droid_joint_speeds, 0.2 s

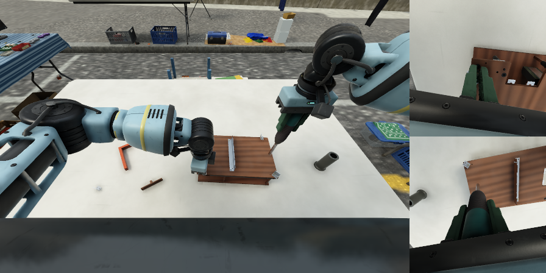R joints 109 51 -78 112 -86 101 62, 446 -243 290, -1 -1 -100, 0 100 -1, 32. L joints 100 15 -102 101 78 -78 -11, 403 11 95, -1 0 -100, 99 -17 -1, 6. Torso joints 460. Base. Camera 155 0 610, 62 0 -78, 0 -100 0

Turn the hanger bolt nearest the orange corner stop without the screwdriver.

[0.00, 0.00, 0.00, 0.01, 0.00, 0.00, 0.00, 1.00, 0.04, 0.00, -0.02, -0.01, 0.05, 0.04, -1.07, 1.00, 0.000, 0.000, 0.000, 0.00]
